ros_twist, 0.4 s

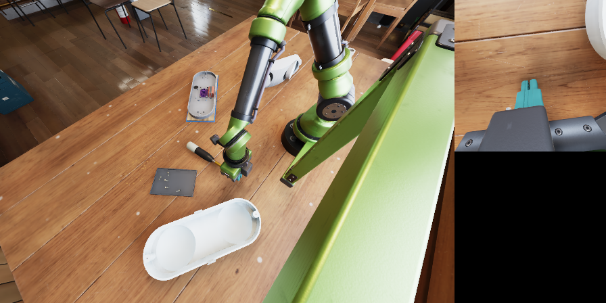R 108 294 25, -9 -1 -100, -8 100 0, 2. Camera 21 451 527, 30 -36 -88, -77 -64 0

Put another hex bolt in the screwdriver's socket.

twist: {linear: {x: 0.018, y: -0.001, z: 0.002}, angular: {x: -0.02, y: 0.12, z: 0.02}}
gripper: {position: 0.000}
